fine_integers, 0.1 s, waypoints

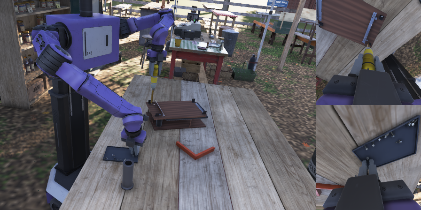R 526 -181 23, -6 25 -97, -97 -24 0, 9. L 376 170 263, 0 0 -100, -49 -87 0, 34. Base. Camera 1014 -883 685, -44 78 -45, 84 53 10
52640,-18099,2287,-23316,18282,3042,867,37601,16950,26338,30358,-8005,-61,3380,0,0,0

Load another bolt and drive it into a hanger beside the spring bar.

52650,-18099,2072,-23207,18321,3088,933,37570,16934,26377,30357,-8005,-60,40,-2,-1,11
